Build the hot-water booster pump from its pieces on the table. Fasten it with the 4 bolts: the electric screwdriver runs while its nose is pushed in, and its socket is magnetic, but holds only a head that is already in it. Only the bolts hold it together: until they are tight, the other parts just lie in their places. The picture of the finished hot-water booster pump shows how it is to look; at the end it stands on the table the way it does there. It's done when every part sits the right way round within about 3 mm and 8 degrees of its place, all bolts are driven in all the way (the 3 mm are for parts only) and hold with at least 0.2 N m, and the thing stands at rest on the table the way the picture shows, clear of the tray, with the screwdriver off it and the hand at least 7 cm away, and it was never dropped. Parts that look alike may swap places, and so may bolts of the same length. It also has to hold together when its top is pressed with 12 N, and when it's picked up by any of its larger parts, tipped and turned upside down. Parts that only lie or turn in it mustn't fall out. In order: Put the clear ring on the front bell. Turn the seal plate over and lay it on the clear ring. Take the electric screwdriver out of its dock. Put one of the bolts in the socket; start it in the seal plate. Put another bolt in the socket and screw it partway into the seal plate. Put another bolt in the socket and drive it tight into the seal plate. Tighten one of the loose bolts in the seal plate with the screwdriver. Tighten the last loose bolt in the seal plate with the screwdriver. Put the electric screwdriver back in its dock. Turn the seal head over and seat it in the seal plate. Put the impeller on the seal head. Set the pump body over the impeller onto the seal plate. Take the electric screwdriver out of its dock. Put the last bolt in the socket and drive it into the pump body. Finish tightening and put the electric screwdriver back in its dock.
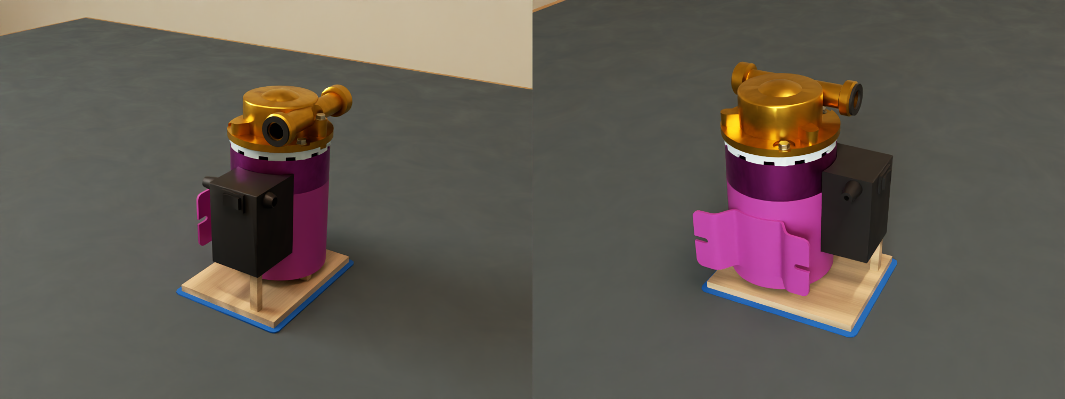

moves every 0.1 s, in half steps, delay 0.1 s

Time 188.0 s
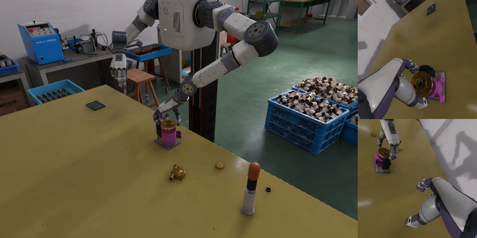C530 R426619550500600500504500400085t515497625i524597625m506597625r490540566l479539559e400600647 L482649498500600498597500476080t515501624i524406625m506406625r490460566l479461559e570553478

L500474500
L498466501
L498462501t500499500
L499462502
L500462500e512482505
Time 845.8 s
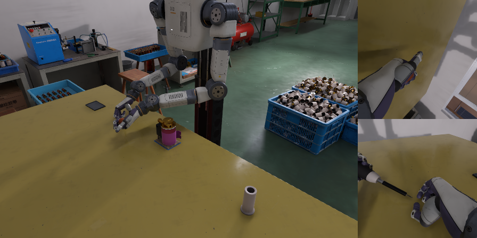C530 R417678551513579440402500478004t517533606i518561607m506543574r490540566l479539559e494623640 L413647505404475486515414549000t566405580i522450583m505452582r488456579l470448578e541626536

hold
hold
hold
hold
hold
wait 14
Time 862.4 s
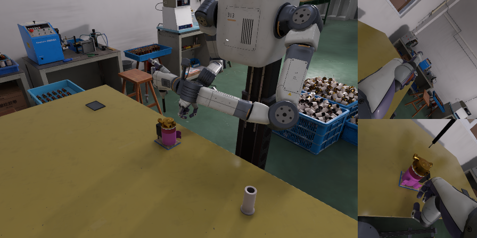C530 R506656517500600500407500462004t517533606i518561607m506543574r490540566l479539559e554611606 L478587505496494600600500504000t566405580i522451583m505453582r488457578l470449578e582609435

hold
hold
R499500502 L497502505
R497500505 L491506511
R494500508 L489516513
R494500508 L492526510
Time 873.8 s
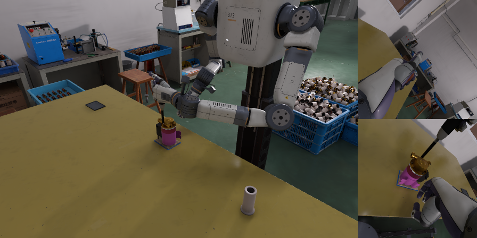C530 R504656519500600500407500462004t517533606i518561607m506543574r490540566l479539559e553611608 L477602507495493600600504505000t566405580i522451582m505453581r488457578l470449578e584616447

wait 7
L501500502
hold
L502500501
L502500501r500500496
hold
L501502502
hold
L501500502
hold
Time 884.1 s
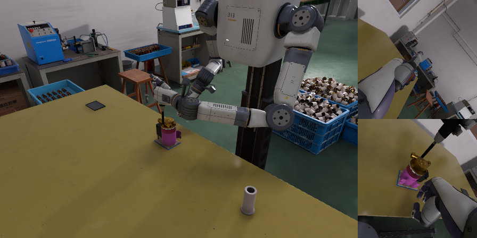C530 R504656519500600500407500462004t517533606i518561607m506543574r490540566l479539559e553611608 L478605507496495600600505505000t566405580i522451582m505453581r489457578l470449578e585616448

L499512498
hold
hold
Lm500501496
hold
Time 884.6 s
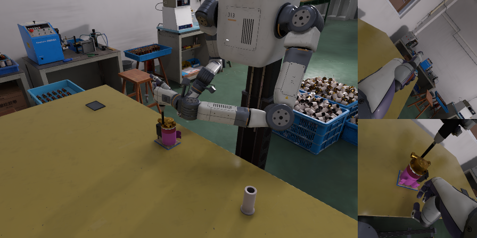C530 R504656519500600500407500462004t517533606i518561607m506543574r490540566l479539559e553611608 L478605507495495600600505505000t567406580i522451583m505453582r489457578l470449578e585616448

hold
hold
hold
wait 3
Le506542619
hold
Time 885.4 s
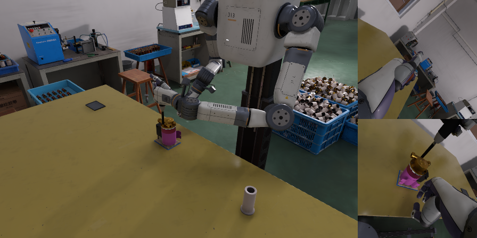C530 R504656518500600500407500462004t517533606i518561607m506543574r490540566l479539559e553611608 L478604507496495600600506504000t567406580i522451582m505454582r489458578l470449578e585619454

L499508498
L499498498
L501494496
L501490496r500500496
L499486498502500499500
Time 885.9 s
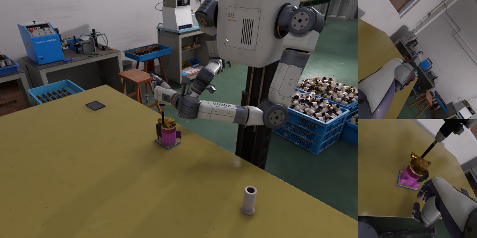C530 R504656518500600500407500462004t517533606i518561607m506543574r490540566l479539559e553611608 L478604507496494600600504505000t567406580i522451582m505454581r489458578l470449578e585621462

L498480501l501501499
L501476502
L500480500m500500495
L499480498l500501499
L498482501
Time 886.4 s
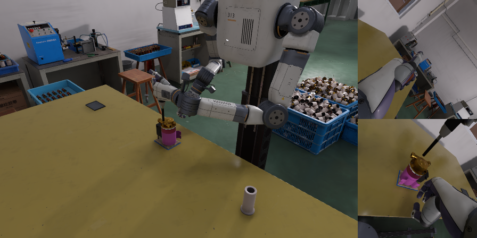C530 R504656519500600500407500462004t517533606i518561607m506543574r490540566l479539559e553611608 L478599507496494600600504505000t566406580i522451582m505454581r489458577l471450577e584621461

L500486500i500501496r500500496
L500492500l500501499
hold
hold
hold
Ll500501499
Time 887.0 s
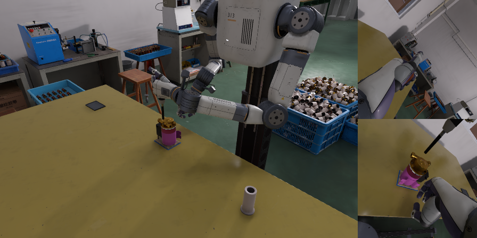C530 R504656519500600500407500462004t517533606i518561607m506543574r490540566l479539559e553611608 L477597507496494600600504505000t566406580i522452582m505454581r489458577l471450577e584620460

hold
hold
hold
Lr500500496
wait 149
L503498503
L511498516e509498487
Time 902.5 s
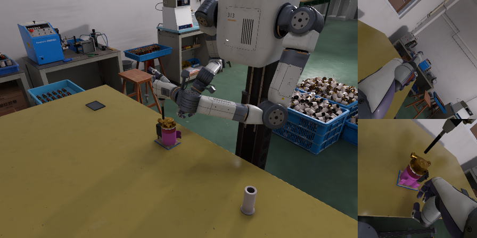C530 R504656519500600500407500462004t517533606i518561607m506543574r490540566l479539559e553611608 L477597507496494600600504505000t566406580i522452582m505454581r489459577l471451577e584621460

L519496532498500501500e515498479
L525492547
L530492556496500501500
L529498554
L524506543
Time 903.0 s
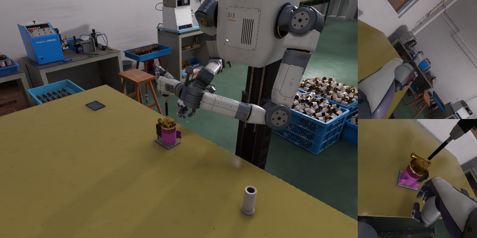C530 R504656519500600500407500462004t517533606i518561607m506543574r490540566l479539559e553611608 L483596517496495600600504504000t566406580i522452582m505454581r489459577l471451577e589622460

L515514523498500501500
L507520509
L502516501
hold
L500500500
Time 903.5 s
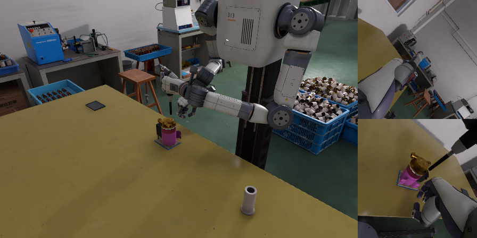C530 R504656519500600500407500462004t517533606i518561607m506543574r490540566l479539559e553611608 L486599521496495600600504505000t566406580i522452582m505454581r489459577l471451577e591623462

hold
hold
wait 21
L500504500498500501500
L502514501
L502524501497500503500
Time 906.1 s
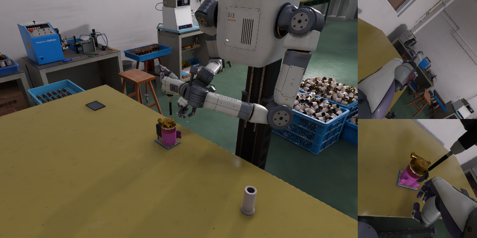C530 R504656519500600500407500462004t517533606i518561607m506543574r490540566l479539559e553611608 L486600521496496600600505505000t566406580i522452582m505454581r489459577l471451577e592623462

L500526500
L499522498
L500516500
L500510500
hold
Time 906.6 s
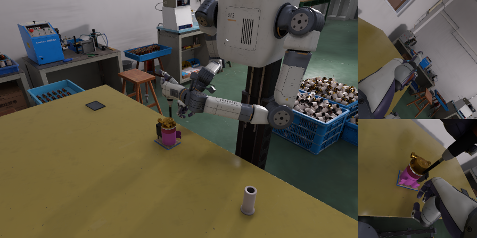C530 R504656519500600500407500462004t517533606i518561607m506543574r490540566l479539559e553611608 L486606521496496600600506505000t566406580i522452582m505454581r489459577l471451577e593623464

L500500500
hold
hold
hold
hold
hold
hold
hold
hold
hold
hold
hold
hold
hold
hold
hold
hold
hold
hold
hold
hold
hold
hold
hold
hold
L499498498
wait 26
L500500500
L500502500
L501504502
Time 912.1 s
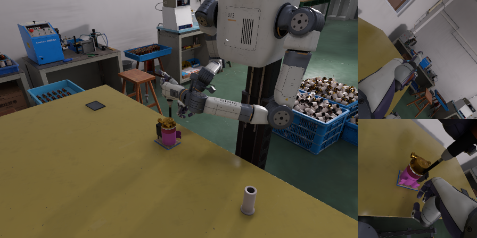C530 R504656519500600500407500462004t517533606i518561607m506543574r490540566l479539559e553611608 L486606521496496600600506505000t566406580i522452582m505454581r489459577l471451577e592623464

L501504502
L501504502
L502502499
hold
hold
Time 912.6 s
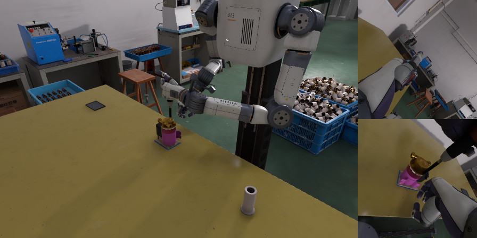C530 R504656519500600500407500462004t517533606i518561607m506543574r490540566l479539559e553611608 L486607521496497600600506505000t566406580i522452582m505454581r489459577l471451577e593623464

hold
hold
L500500500
hold
hold
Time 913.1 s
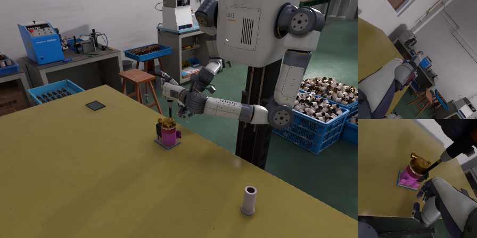C530 R504656519500600500407500462004t517533606i518561607m506543574r490540566l479539559e553611608 L486607521496497600600506504000t566406580i522452582m505454581r489459577l471451577e593623464

hold
hold
hold
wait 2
L500504500
L500506500
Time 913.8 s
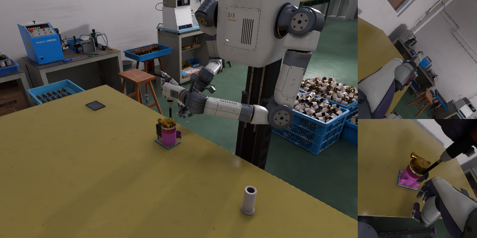C530 R504656519500600500407500462004t517533606i518561607m506543574r490540566l479539559e553611608 L486607521496497600600506504000t567406580i522452582m505454581r489459577l471451577e593623464

hold
L500506500
L500506500
hold
L502506499
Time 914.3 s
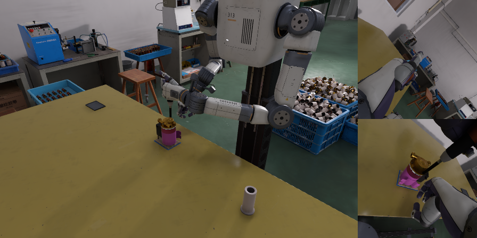C530 R504656519500600500407500462004t517533606i518561607m506543574r490540566l479539559e553611608 L486607522496497600600507504000t567406580i522452582m505454581r489459577l471451577e593623465

hold
L499508498
hold
L499506498
Lr500500496
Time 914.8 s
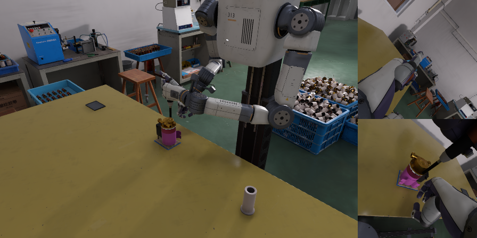C530 R504656519500600500407500462004t517533606i518561607m506543574r490540566l479539559e553611608 L486607522496498600600507504000t567406580i522452582m505454581r489459577l471451577e593624465

hold
L500506500
hold
L500506500
L500506500
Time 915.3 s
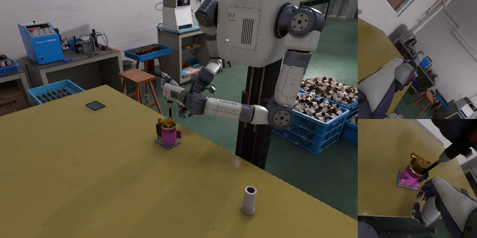C530 R504656519500600500407500462004t517533606i518561607m506543574r490540566l479539559e553611608 L486608522496498600600507504000t567406580i522452582m505454581r489459577l471451577e593624465

hold
L500508500
Lm500500495
hold
hold
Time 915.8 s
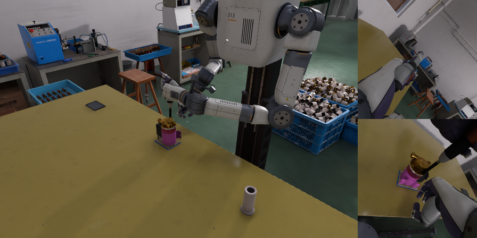C530 R504656519500600500407500462004t517533606i518561607m506543574r490540566l479539559e553611608 L486608521495498600600507505000t567406580i522451582m505454581r489459577l471451577e593624465

L500506500503502497500
hold
hold
Le505506532
L500500500
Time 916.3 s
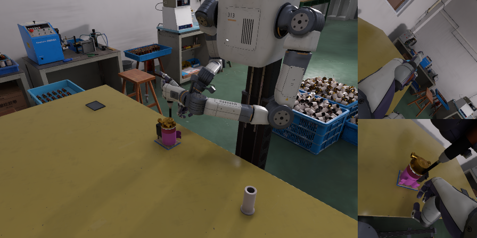C530 R504656519500600500407500462004t517533606i518561607m506543574r490540566l479539559e553611608 L486608522496498600600507504000t567406580i522452582m505454581r489459577l471451577e593624466

L502496499
L501490498
L501488498
L500482500
L502478501
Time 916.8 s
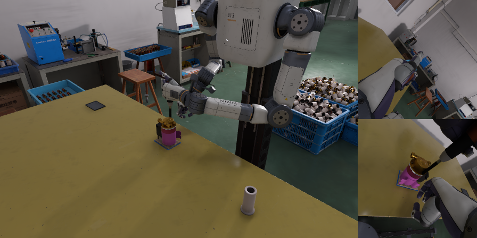C530 R504656519500600500407500462004t517533606i518561607m506543574r490540566l479539559e553611608 L486606521496496600600506504000t567406580i522452582m505454581r489459577l471451577e593624468

L501478502l500501499
L498478501
L498480501
L500482500r500500496l500501498
L500486500
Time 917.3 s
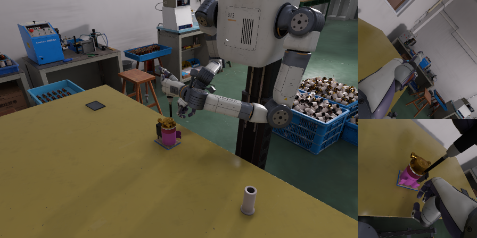C530 R504656519500600500407500462004t517533606i518561607m506543574r490540566l479539559e553611608 L486601521496496600600506504000t567406580i522452582m505455581r489459577l471452577e592624467

L500488500
hold
Lr500500496
hold
hold
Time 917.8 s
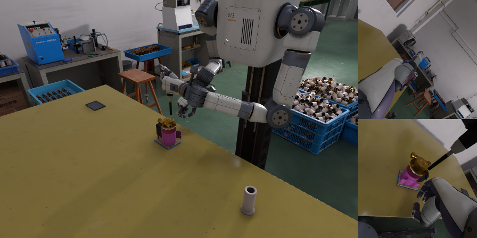C530 R504656519500600500407500462004t517533606i518561607m506543574r490540566l479539559e553611608 L486599521496496600600506504000t567406580i522452582m505455581r489460576l471452576e592624466

hold
hold
hold
hold
L500498500498500501500
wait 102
L502498491
L505492474502500501500e506494467
L510488454504500501500e511492451
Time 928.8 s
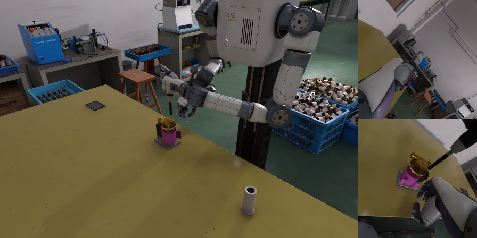C530 R504656519500600500407500462004t517533606i518561607m506543574r490540566l479539559e553611608 L486599520496496600600506504000t567406580i522452582m505455581r489460576l471452576e592623464

L516484438504500501500
L517484435504500501500
L513490442505500503500
L508500461
L502514479502500501500
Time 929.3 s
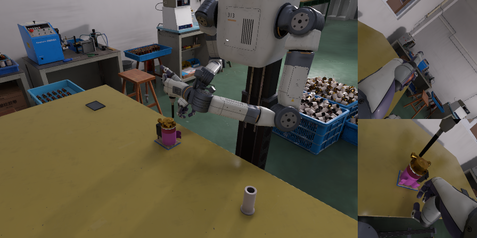C530 R504656519500600500407500462004t517533606i518561607m506543574r490540566l479539559e553611608 L489596507496491600600507505000t567406580i522452582m505455581r489460576l471452576e595622457

L498518494
hold
L501502502
hold
hold
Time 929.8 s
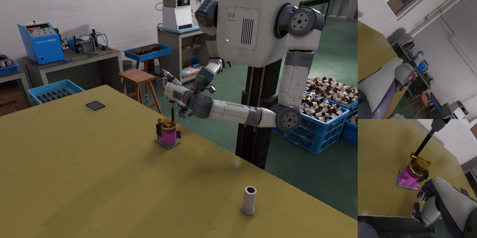C530 R504656519500600500407500462004t517533606i518561607m506543574r490540566l479539559e553611608 L489598504496490599600507505000t567406580i522452582m505455581r489460576l471452576e596622458

hold
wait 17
L501506502
L499516504500500500500
L499524504
L501524502
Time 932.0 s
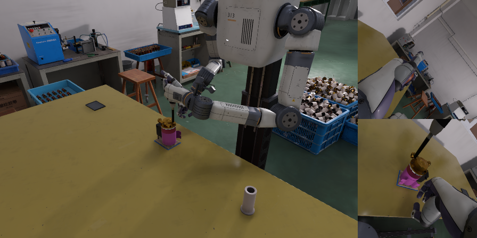C530 R504656519500600500407500462004t517533606i518561607m506543574r490540566l479539559e553611608 L489601505496489599600507505000t567406580i522452582m505455581r489460576l471452576e596623458

L502520499
L500514500
L500508500
L500504500
hold
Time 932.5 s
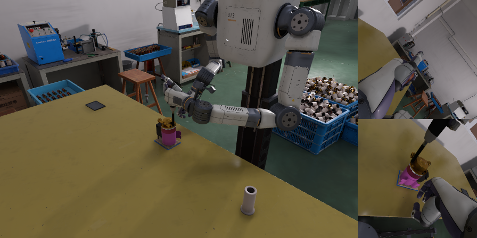C530 R504656519500600500407500462004t517533606i518561607m506543574r490540566l479539559e553611608 L489605505496489599600507505000t567406580i522452582m505455581r489460576l471452576e597623460

hold
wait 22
L497500503
L493500506
L495498505
hold
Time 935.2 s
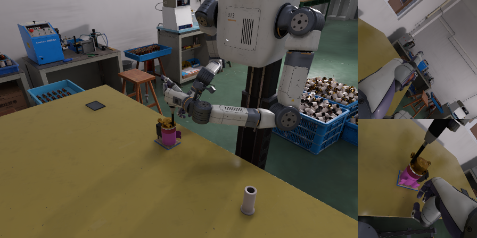C530 R504656519500600500407500462004t517533606i518561607m506543574r490540566l479539559e553611608 L489605506496489599600507505000t567406580i522452582m505455581r489460576l471452576e596623461

hold
Lm500500495
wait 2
Lr500500496
Li500501496
hold
